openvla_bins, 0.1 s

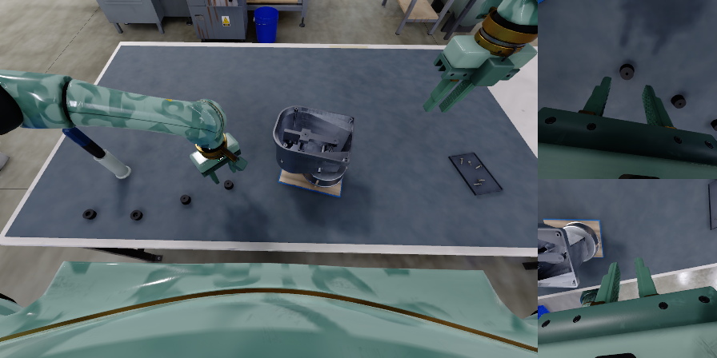R 350 -154 422, 0 47 88, 100 2 -1, 23. L -128 -15 588, 1 47 88, -77 56 -30, 47. Base. Head 1 62. Camera 1354, 0 -46 -89

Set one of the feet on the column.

128 128 128 128 128 128 54 128 130 133 128 127 129 109 128 128 128 128 128
